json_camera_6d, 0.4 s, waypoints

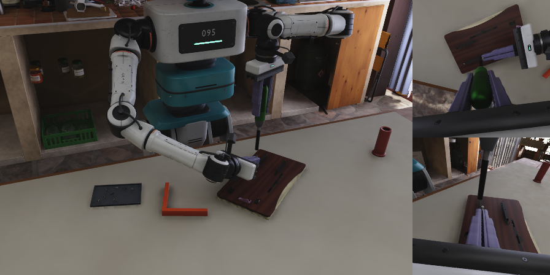R 160 77 1270, 52 -4 85, 82 32 -48, 2. L 169 -86 1200, -2 85 52, -71 35 -61, 32. Base. Camera 774, 2 -85 -52
{"right": {"position": [0.160, 0.077, 1.270], "rotation": [0.253, -0.948, -0.193, 0.817, 0.316, -0.483], "gripper": 0.002}, "left": {"position": [0.169, -0.086, 1.200], "rotation": [0.705, 0.381, -0.599, -0.709, 0.352, -0.611], "gripper": 0.032}, "base": [0.000, 0.000, 0.000]}

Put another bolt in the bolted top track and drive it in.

{"right": {"position": [0.166, 0.072, 1.276], "rotation": [0.249, -0.949, -0.195, 0.817, 0.314, -0.485], "gripper": 0.000}, "left": {"position": [0.169, -0.087, 1.199], "rotation": [0.705, 0.380, -0.599, -0.709, 0.352, -0.611], "gripper": 0.000}, "base": [0.000, 0.000, 0.001]}
